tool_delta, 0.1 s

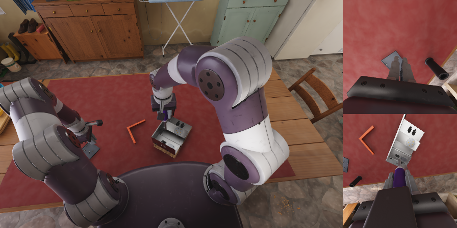R -29 560 350, 0 100 0, 99 0 13, 31. L -431 767 313, 1 100 -4, 23 -5 -97, 10. Base. Camera 1672, 0 84 54, 100 0 0

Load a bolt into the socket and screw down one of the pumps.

R500500499500500500490 L481504519500500462501 B500500500
